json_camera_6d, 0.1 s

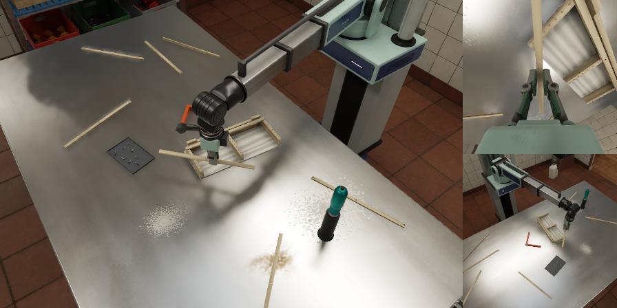R -54 13 1177, 1 58 81, 22 -80 56, 11. Base. Camera 987, 0 -66 -75
{"arm": {"position": [-0.054, 0.013, 1.177], "rotation": [-0.976, -0.169, 0.138, 0.218, -0.796, 0.565], "gripper": 0.011}, "base": [0.000, 0.000, 0.000]}

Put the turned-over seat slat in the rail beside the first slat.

{"arm": {"position": [-0.028, -0.035, 1.212], "rotation": [-0.999, 0.034, -0.038, -0.049, -0.850, 0.525], "gripper": 0.007}, "base": [0.000, 0.000, 0.000]}
